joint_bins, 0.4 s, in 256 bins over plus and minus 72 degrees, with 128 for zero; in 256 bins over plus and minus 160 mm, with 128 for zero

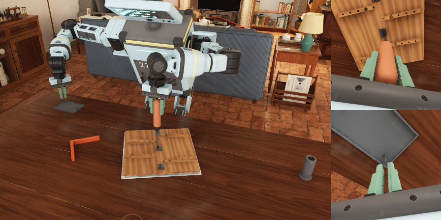R joints 84 101 -74 123 -97 72 -27, 318 -501 45, -3 -4 -100, 78 -62 0, 9. L joints 131 35 -92 92 -81 94 57, 548 178 206, 0 -1 -100, 0 -100 1, 32. Torso joints 366. Base. Camera 1484 552 784, -82 -29 -50, -34 94 1

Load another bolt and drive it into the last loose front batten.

128 128 128 128 128 128 128 22 127 128 128 128 127 127 128 1 128 128 128 128
